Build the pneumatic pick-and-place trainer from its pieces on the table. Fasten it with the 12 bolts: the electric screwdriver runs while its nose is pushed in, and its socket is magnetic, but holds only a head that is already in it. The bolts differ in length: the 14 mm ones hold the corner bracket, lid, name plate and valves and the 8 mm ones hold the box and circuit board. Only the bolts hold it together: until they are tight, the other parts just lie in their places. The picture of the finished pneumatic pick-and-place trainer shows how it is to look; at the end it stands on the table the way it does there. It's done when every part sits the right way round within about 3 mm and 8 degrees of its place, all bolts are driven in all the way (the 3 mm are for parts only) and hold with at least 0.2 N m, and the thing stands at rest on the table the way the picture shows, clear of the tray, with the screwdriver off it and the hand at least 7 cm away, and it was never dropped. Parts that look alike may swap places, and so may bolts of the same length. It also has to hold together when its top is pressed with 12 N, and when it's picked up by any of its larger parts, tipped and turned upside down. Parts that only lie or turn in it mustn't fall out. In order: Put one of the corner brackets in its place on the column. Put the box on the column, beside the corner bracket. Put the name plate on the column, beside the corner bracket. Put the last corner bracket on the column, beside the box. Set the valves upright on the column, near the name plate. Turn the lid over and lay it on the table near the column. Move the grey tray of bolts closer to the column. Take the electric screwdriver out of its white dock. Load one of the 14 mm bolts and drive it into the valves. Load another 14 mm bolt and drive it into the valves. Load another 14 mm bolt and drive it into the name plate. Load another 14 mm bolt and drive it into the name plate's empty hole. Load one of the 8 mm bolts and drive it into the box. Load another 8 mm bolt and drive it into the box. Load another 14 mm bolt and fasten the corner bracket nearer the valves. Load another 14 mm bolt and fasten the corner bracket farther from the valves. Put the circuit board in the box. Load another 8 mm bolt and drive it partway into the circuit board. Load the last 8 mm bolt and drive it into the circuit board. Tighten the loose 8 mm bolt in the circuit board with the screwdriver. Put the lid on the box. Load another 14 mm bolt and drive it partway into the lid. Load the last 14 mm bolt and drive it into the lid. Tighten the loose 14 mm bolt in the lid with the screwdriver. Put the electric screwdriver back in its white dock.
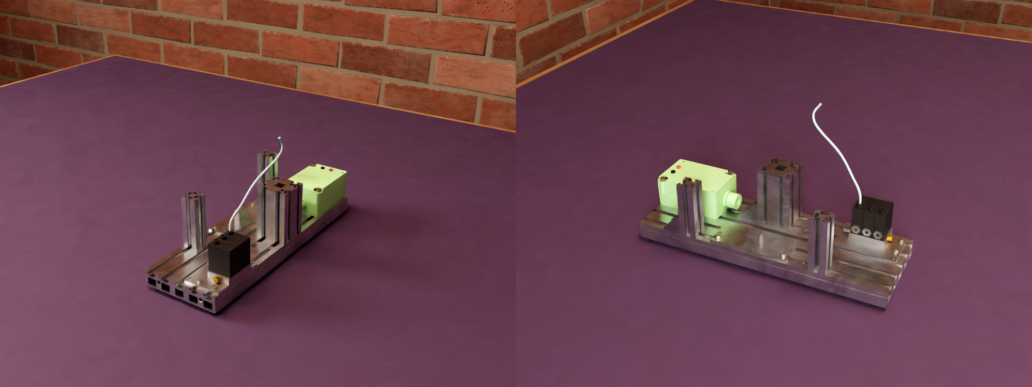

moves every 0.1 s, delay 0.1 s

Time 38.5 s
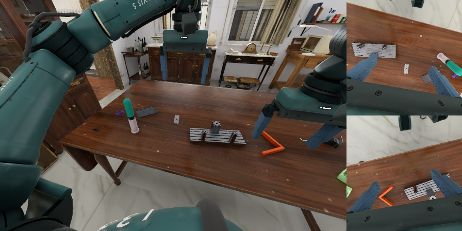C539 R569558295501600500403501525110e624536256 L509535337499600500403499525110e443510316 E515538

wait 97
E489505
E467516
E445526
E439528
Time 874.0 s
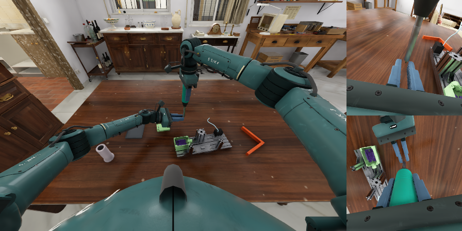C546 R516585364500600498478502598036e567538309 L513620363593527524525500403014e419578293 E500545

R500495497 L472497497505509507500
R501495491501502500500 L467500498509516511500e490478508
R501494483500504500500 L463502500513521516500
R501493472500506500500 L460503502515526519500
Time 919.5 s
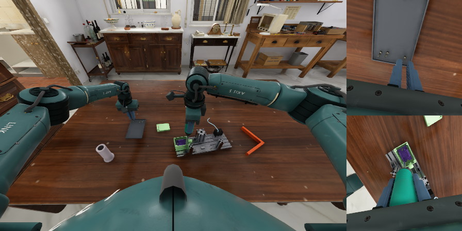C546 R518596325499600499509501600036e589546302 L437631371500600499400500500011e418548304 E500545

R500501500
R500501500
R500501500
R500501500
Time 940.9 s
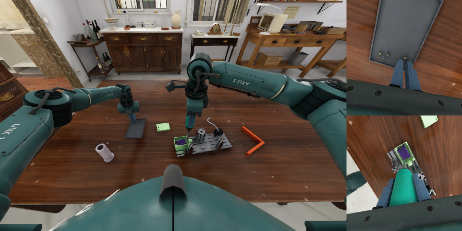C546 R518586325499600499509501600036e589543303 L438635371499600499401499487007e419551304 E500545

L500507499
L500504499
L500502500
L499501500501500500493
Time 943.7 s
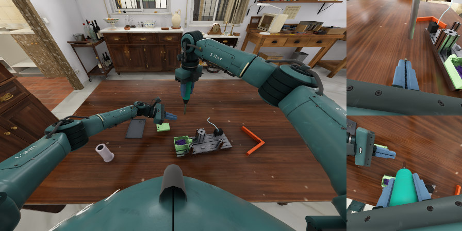C546 R517580363499600501580501560036e568536309 L507621364592538511508510401002e421572298 E500545

L521497499494487490500
L512499500496492494500
L505499500
L501500499500499499500
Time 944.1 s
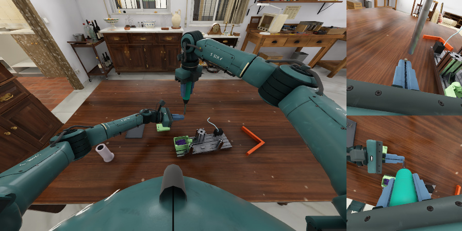C546 R517580363499600501580501560036e568536309 L515620364593527525526499403002e422579294 E500545

hold
hold
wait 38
R500500500
R499501500
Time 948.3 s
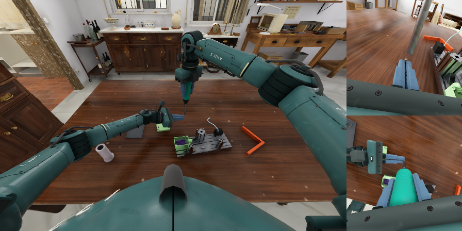C546 R517580363499600501580501560036e568536309 L515620364593527525526499403002e422579293 E500545

R499503501
R498504501
R499504501
R499504501 L500499500
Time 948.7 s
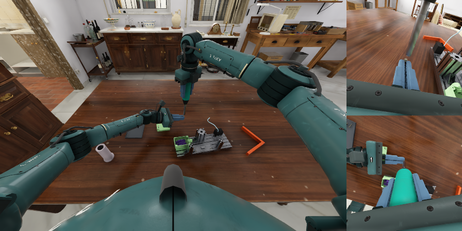C546 R516582363499600500580501560036e568537309 L515620364593527525526499403002e422579293 E500545

R499502501
R499501500
hold
hold
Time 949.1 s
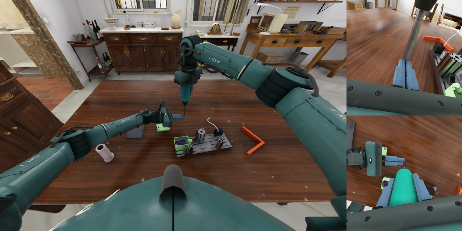C546 R516583364499600501580501560036e567538309 L515620364593527525526499403002e422579293 E500545

hold
hold
hold
R500499500
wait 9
R500500500
hold
R501500500
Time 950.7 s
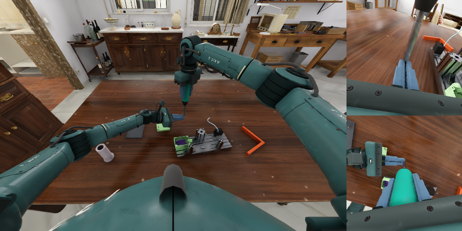C546 R516584364499600501580501560036e567538309 L515620364593527525526499403002e422579293 E500545

R500500499500498500500
R500500499500494500500
R500500500500491500500
R500499500500490500500
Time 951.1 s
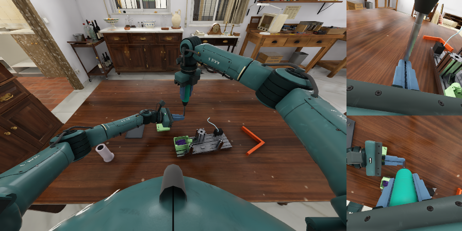C546 R516584363499600501576500565036e567538309 L515620364593527525526499403002e422579293 E500545

R500499500500489500500
R500498500500488500500
R500498500500488500500
R500498500500489500500
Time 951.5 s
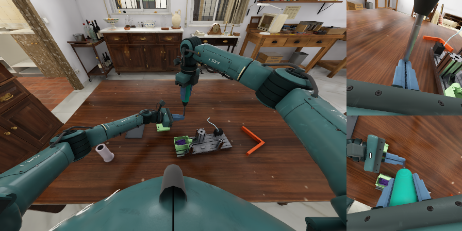C546 R516584364499600500567501575036e567538309 L515620364593527525526499403002e422579293 E500545

R500498500500489500500
R500498500500488500500
R500498499500488500500
R500498499500489500500
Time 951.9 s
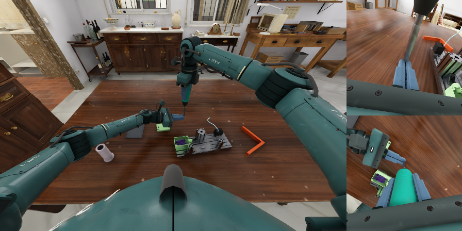C546 R516584364499600500551501586036e567538309 L515620364593527525526499403001e422579293 E500545

R500498500500489500500
R500499500500489500500
R500499500500489500500
R500498500500488500500
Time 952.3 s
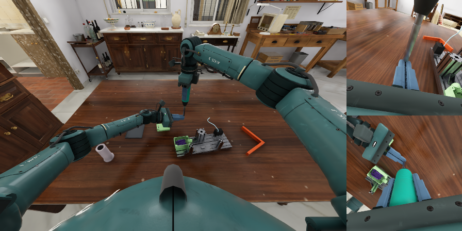C546 R516584364499600500536500593036e567538309 L515620364593527525526499403002e422579293 E500545

R500498500500489500500
R500498500500489500500
R500499500500488500500
R500498500500488500500
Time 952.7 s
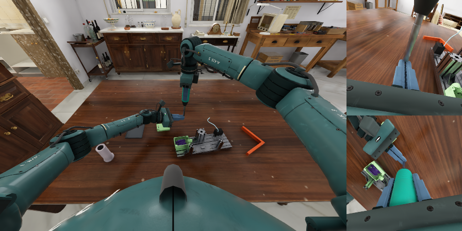C546 R516584364499600500520501598036e567538309 L515620364593527525526499403001e422579293 E500545

R500498499500489500500
R500498499500489500500
R500499500500489500500
R500499500500489500500
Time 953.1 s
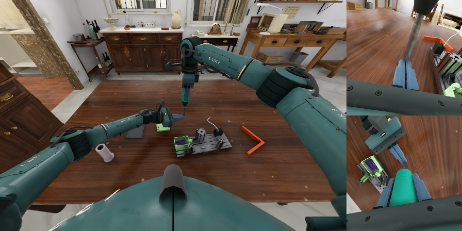C546 R516584364499600500503500600036e567538309 L515620364593527525526499403001e422579293 E500545

R500498500500489500500
R500498500500488500500
R500498500500489500500
R500498499500490500500
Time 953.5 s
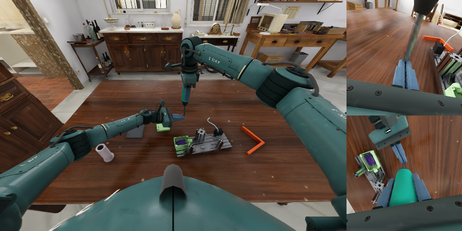C546 R516584364499600499489500599036e567537309 L515620364593527525526499403002e422579293 E500545

R500498499500493500500
R500499500500496500500
hold
hold
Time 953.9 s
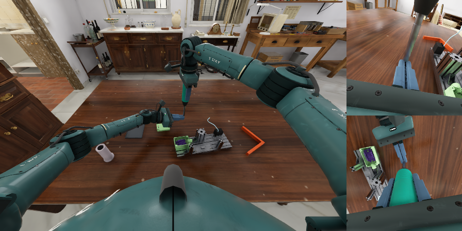C546 R516584364499600499478500598036e567537309 L515620364593527525526499403001e422579293 E500545

R500500499
hold
R500500500
hold
